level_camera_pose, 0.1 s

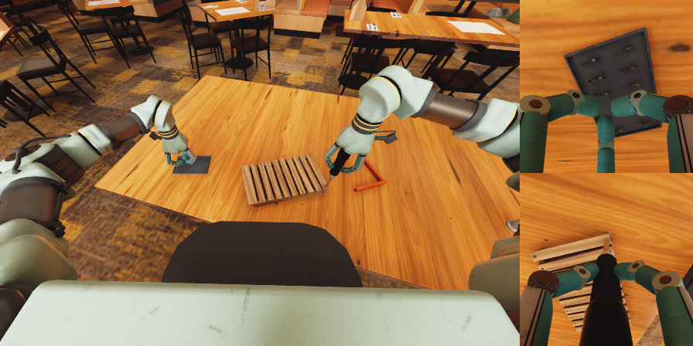R 250 427 341, -2 100 1, -52 0 -85, 23, tips 0 -18 146, 16 9 146, -19 12 146. L -309 555 459, 0 100 0, -20 0 98, 12, tips 0 14 132, 12 -7 132, -12 -7 133. Base. Camera 598, 0 81 59, 100 0 0
R563607335498600501448500415023t500500500i500500500m500500500 L423639365500600500480500598012t500500500i500500500m500500500 B500500500

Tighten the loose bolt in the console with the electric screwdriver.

R563607335498600500448499415008t500522488i477486484m526482482
